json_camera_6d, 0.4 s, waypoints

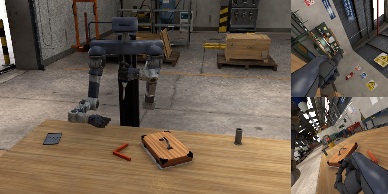R -226 146 1918, 82 12 56, 55 11 -83, 0, tips 18 38 106, 20 51 108, 7 45 63, -10 43 56, -22 42 51. L -174 -172 1768, -96 -24 12, 16 -20 97, 0, tips 64 -96 80, 22 -38 75, 5 -36 74, -11 -34 73, -29 -46 76. Base. Camera 946, -1 -93 -35
{"right": {"position": [-0.226, 0.146, 1.918], "rotation": [0.165, -0.986, -0.022, 0.551, 0.111, -0.827], "gripper": 0.000, "thumb": [0.018, 0.038, 0.106], "index": [0.020, 0.051, 0.108], "middle": [0.007, 0.045, 0.063], "ring": [-0.010, 0.043, 0.056], "little": [-0.022, 0.042, 0.051]}, "left": {"position": [-0.174, -0.172, 1.768], "rotation": [0.205, -0.951, -0.232, 0.164, -0.200, 0.966], "gripper": 0.000, "thumb": [0.064, -0.096, 0.080], "index": [0.022, -0.038, 0.075], "middle": [0.005, -0.036, 0.074], "ring": [-0.011, -0.034, 0.073], "little": [-0.029, -0.046, 0.076]}, "base": [0.000, 0.000, 0.000]}

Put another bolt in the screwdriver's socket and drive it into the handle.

{"right": {"position": [-0.148, 0.120, 1.921], "rotation": [-0.018, -0.953, -0.302, 0.627, 0.224, -0.746], "gripper": 0.000, "thumb": [0.019, 0.043, 0.103], "index": [0.020, 0.047, 0.105], "middle": [0.007, 0.045, 0.063], "ring": [-0.010, 0.044, 0.056], "little": [-0.021, 0.041, 0.052]}, "left": {"position": [-0.174, -0.173, 1.767], "rotation": [0.200, -0.952, -0.230, 0.165, -0.199, 0.966], "gripper": 0.000, "thumb": [0.064, -0.096, 0.080], "index": [0.022, -0.039, 0.069], "middle": [0.005, -0.039, 0.067], "ring": [-0.011, -0.037, 0.066], "little": [-0.029, -0.045, 0.074]}, "base": [0.000, 0.000, 0.000]}
